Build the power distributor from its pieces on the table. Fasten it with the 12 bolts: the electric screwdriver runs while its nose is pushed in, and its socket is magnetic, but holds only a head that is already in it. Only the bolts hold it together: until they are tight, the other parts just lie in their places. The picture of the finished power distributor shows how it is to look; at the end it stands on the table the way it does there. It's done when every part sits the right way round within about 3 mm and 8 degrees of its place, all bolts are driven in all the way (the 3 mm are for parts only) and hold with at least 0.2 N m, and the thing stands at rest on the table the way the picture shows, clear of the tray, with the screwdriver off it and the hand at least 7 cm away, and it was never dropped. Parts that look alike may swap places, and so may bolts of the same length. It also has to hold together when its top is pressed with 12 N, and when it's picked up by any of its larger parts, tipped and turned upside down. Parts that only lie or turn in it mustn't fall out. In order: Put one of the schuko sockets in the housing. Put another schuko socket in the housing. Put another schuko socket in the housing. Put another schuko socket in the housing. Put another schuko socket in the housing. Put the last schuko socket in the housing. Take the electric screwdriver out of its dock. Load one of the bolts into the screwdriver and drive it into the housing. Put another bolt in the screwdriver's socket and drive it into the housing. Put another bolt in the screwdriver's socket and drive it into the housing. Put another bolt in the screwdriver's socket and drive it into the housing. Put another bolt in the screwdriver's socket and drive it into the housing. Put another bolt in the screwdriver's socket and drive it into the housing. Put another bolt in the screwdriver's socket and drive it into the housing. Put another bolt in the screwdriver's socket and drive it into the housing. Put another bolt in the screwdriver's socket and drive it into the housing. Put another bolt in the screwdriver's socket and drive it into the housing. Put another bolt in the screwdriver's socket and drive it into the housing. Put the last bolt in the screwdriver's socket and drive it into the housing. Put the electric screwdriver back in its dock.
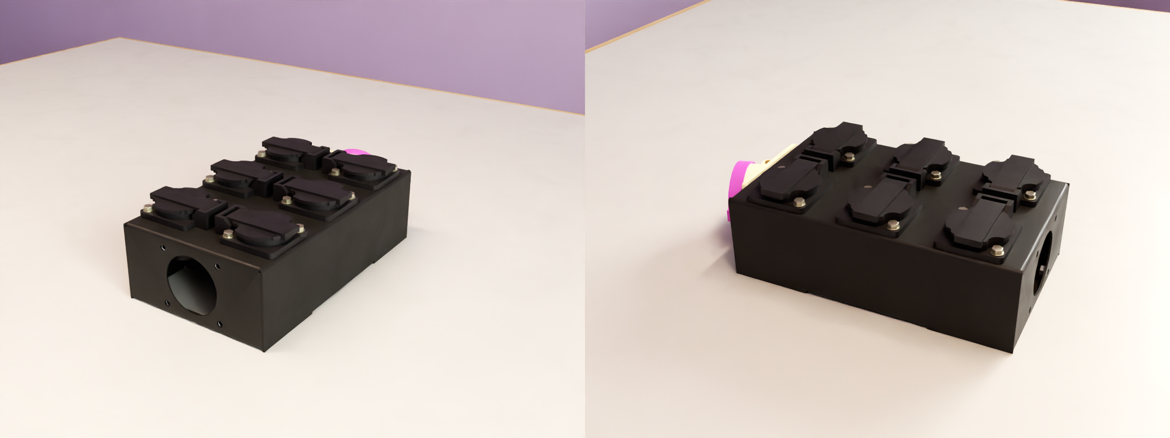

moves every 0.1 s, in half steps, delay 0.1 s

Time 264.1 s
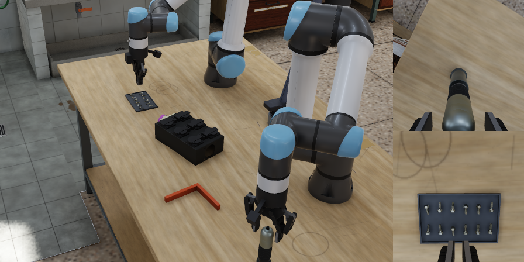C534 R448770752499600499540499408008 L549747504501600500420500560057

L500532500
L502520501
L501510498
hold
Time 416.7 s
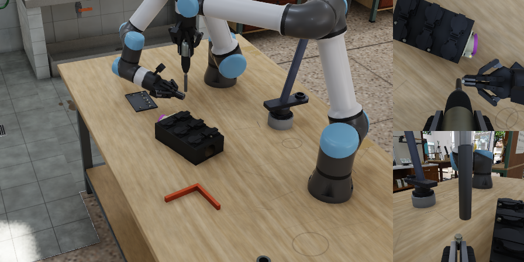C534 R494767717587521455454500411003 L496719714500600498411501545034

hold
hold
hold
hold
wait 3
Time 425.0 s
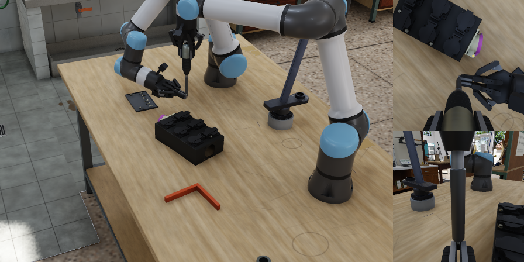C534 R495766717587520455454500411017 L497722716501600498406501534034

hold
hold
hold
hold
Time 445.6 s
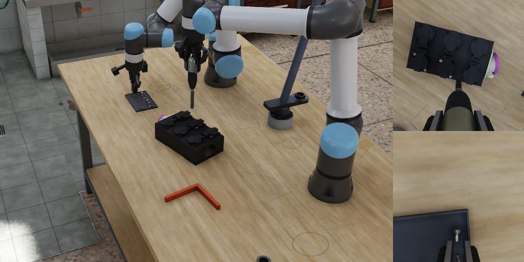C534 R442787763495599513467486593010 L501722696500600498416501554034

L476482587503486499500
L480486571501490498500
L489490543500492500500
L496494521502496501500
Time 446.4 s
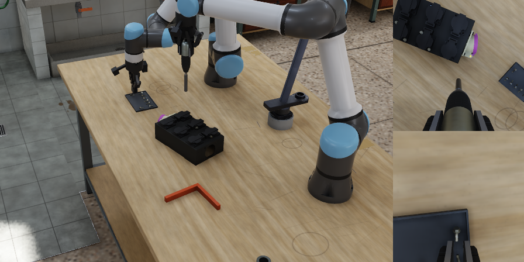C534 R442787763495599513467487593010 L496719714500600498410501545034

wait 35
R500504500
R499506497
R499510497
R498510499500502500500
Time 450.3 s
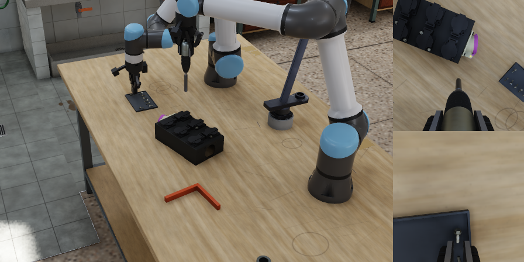C534 R442788763496599513467487593010 L496719714500600498410501545034

R500510500
R500508500
R500508500
R500506500
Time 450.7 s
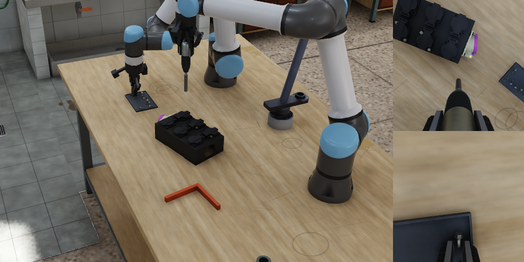C534 R442790763496599513468487594010 L496719714500600498410501544034

R500506500
R500500500
hold
hold
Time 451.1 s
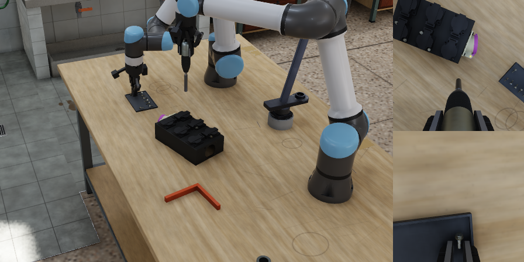C534 R442790763496599513468487594010 L496719714500600498410501544034

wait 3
R500500500500500500503
R500502500500500500503
R500504500500500500495
R500504500
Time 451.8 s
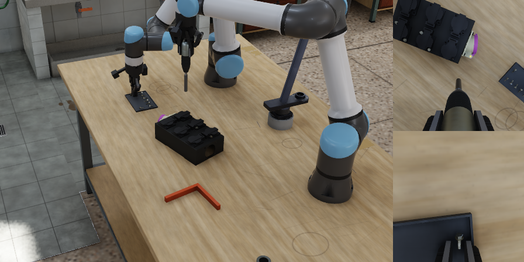C534 R442790763495599513468487594007 L496719714500600498410501545034

R500504500500500500493
hold
R500502500
hold
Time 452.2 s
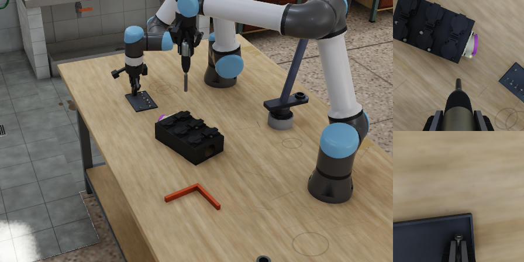C534 R442790763495599513468487594002 L496719714500600498410501544034

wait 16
R500494500
R500478500
R505466496499492494500
R510466488496480488500
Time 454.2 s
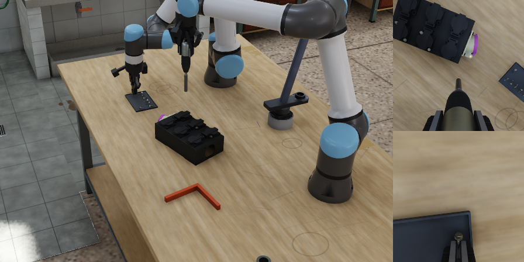C534 R442786763496599512465487593002 L496719714500600498410501544034

R515474484495474482500
R517484485493472481500
R518490483490468479500
R518494483490468479500
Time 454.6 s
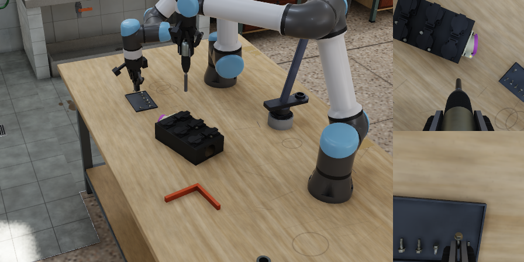C534 R446782759507599508445498583002 L496719714500600498410501545034

R518494483490470479500
R518494483489470481500
R518494483488470482500
R518494483486470481500
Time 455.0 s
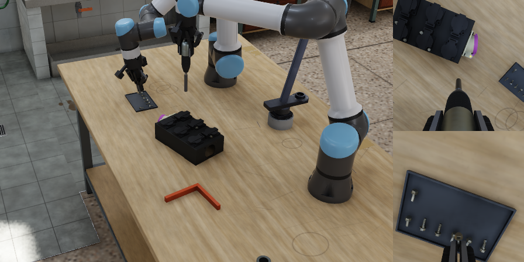C534 R450781755520598503428513568002 L496719714500600498410501545034

R520496484486470481500
R519498486485472483500
R520496484483472482500
R518494483483472482500
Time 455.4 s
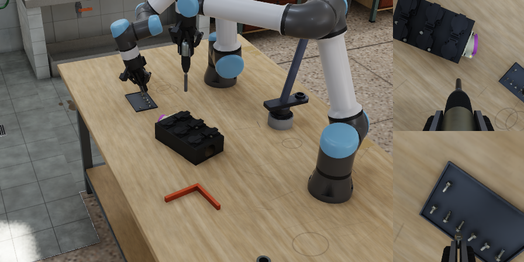C534 R454780752533594498417530548002 L496719714500600498410501544034

R519494482482472484500
R520496480480472482500
R518496480479474484500
R518496483479474484500
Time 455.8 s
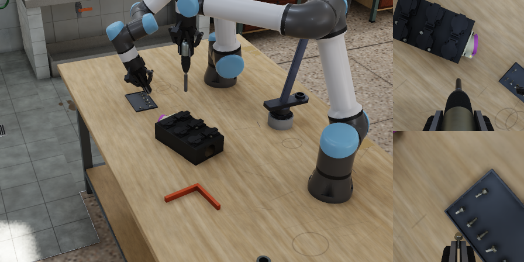C534 R458779748545589493414545524002 L496719714500600498410501545034

R519494482477474485500
R519494482477476485500
R521494483477476485500
R521496483474476485500
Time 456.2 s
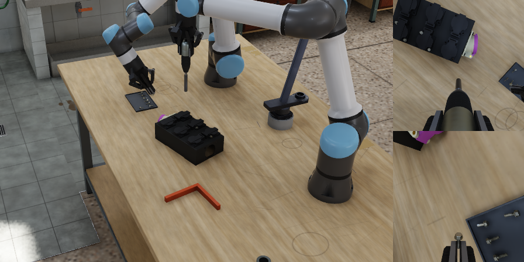C534 R463778744556582488417556499002 L496719714500600498410501544034

R518496483474478485500
R518494480472480484500
R519494479471480486500
R520494480470480488500
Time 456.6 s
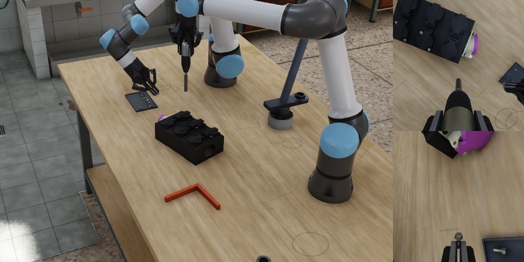C534 R467777739566573482426561473002 L496719714500600498410501545034

R522494481470480488500
R521492483470482488500
R520492480469484489500
R520492480467484488500
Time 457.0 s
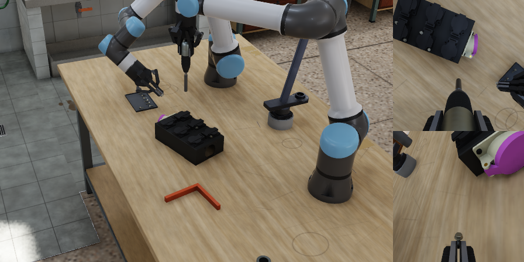C534 R472775735575562477436558449002 L496719714500600498410501544034

R522494481466486490500
R522494481466488490500
R522494481466488490500
R521494478465490491500
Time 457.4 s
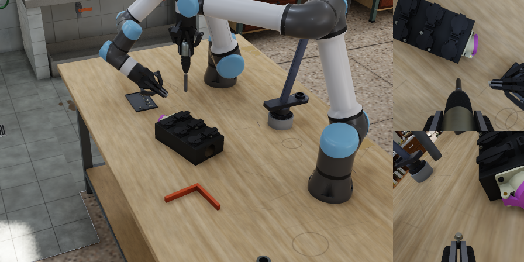C534 R477773731582550471447546429002 L496719714500600498410501544034

R521494478465492491500
R522494481465492491500
R522492481464494493500
R523490479463496495500
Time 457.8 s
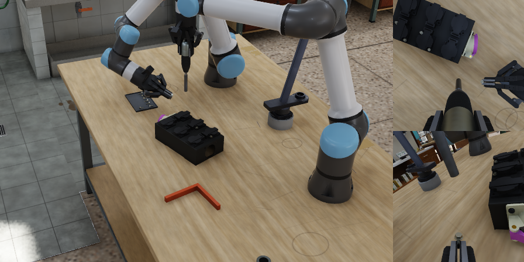C534 R481772726586537464453528416002 L496719714500600498410501545034

R525490476463498495500
R529490474463498495500
R535486473467500495500
R542482472476502496500
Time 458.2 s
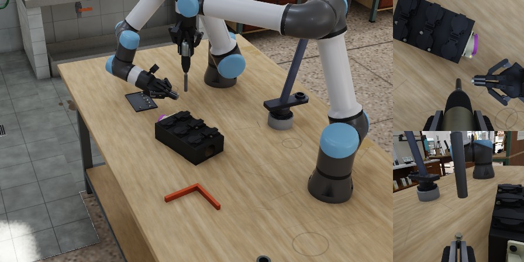C534 R488769720588523458455506411002 L496719714500600498410501545034

R539484477484502499500
R527488484
R515494491498500499500
R507498497
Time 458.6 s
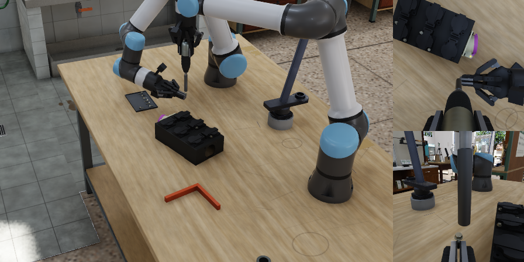C534 R495767717588520456455499411002 L496719714500600498410501544034

hold
hold
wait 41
L502500504500504500500
L506504509500510500500
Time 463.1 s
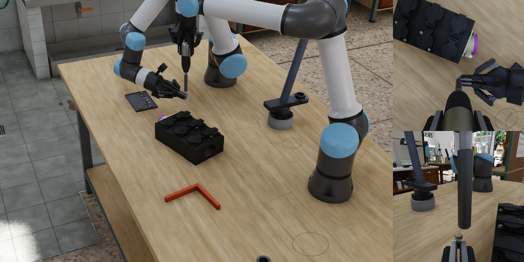C534 R495767717588519456455500411002 L497719714500600498411501546034

L506508506500512500500
R500498500 L502508504500514500500
L500506500
L500504500500504500500
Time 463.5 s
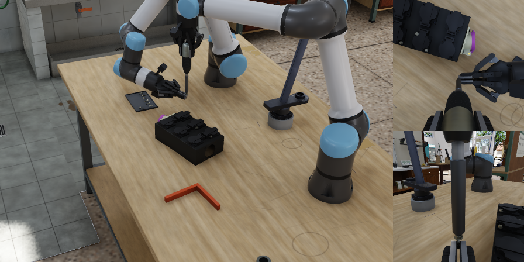C534 R495767717588519456455500411002 L497721715500600498415501553034

L500504500
L500504500
L500504500
L500502500
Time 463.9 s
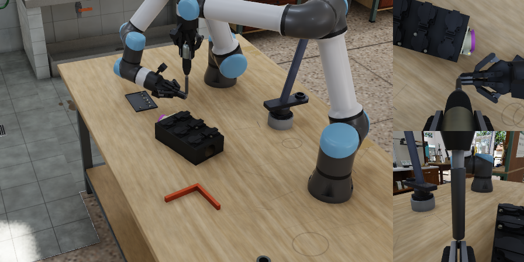C534 R495767717588519456455500411002 L497722715500600498416501554034

L500500500500496500500
L500500500500490500500
L500500500500498500500
L500500500500514500500
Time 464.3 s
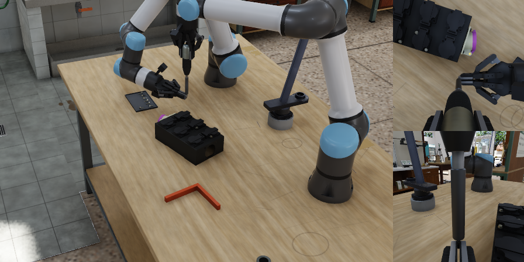C534 R495767717588519456455500411002 L497722715500600498414501551034

L500500500500518500500
hold
hold
hold
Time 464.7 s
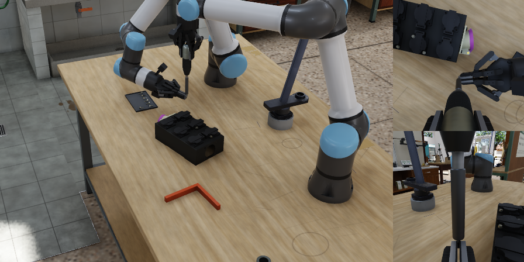C534 R495767717588519456455500411000 L497723715501600498419502558034

hold
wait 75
R500502500500500500514
R500502500500500500504
hold
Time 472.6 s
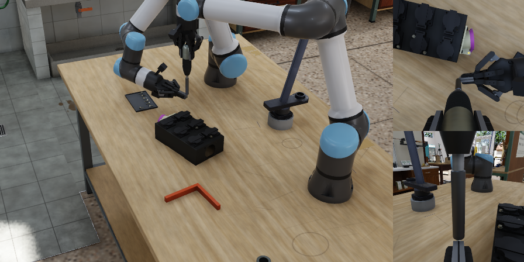C534 R494767717588519456455500411009 L497723715501600498418502558034

hold
hold
hold
hold
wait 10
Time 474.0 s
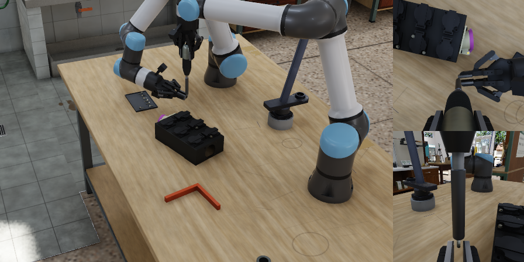C534 R495767717588519456455500411010 L497723715500600498418501558034

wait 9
R499500502 L500496500
R488502507 L500490500
R474506514502500501500 L499486497
R464510522511500502500 L494492472500504500500
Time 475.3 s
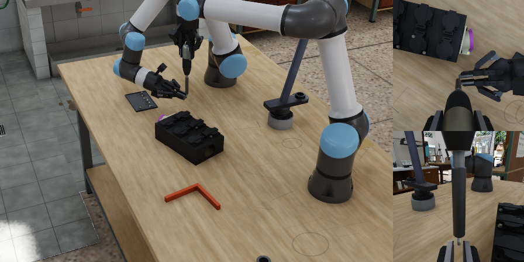C534 R493767718588519456455500411010 L497722715500600498418501558034

R460514529522500503500 L488504445500508500500
R469512530529502503500 L488516435500508500500
R478508526534504503500 L492526442500508500500
R483506522537506505500 L497522465
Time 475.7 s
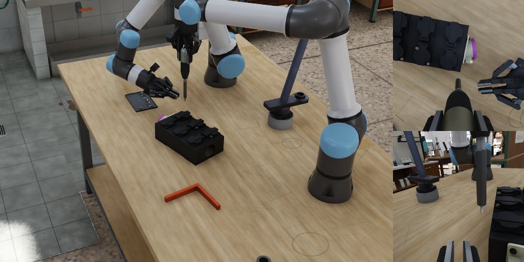C534 R485770724587528459454514413010 L495724704500600499422501562034

R483506522536506507500 L499516487
R483506522534506506500 L501506498
R483504522534508506500
R483506522536512507500
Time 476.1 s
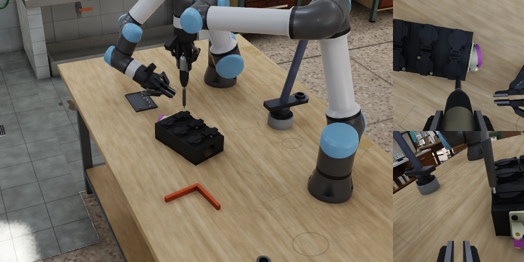C534 R481771729583542464448535422010 L495727701500600498422501563034

R483506522533512507500
R483506522532512509500
R484504521532514509500
R484506521532516509500
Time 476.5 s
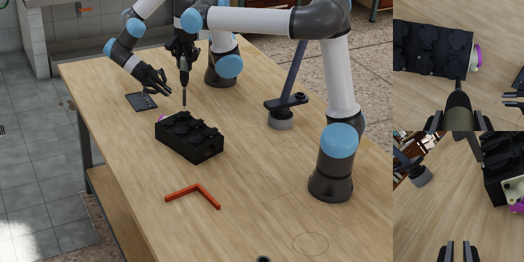C534 R478772734577555468439550439010 L495727701500600499422501563034

R484506521532518509500
R485506519529518510500
R485506519529518510500
R484504521529520510500
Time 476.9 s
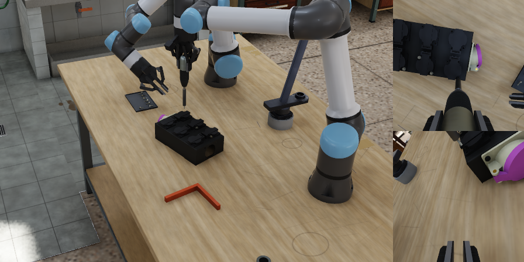C534 R474774738569566472429558460010 L495727701500600499422501563034

R482504520528522511500
R482506520527522510500
R483508522527522510500
R484506521526524512500
